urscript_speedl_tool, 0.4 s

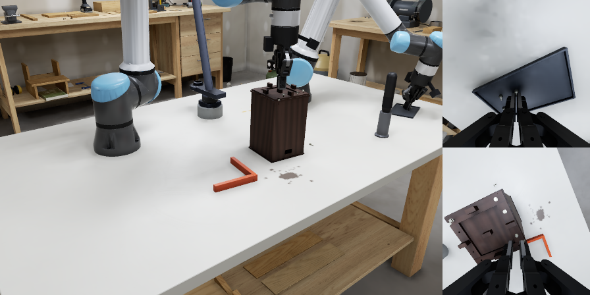R 171 294 1099, 0 100 0, 9 0 -100, 11. L 763 513 1545, -13 96 25, -89 0 -46, 2. Camera 544, 0 42 91, 100 0 0

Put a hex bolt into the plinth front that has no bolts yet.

speedl(in_tool([0.063, -0.040, -0.018, 0.00, 0.00, -0.10]), a=5) # right
rq_move(222) # right
speedl(in_tool([-0.016, 0.019, -0.040, -0.04, 0.01, 0.07]), a=5) # left
rq_move(254) # left
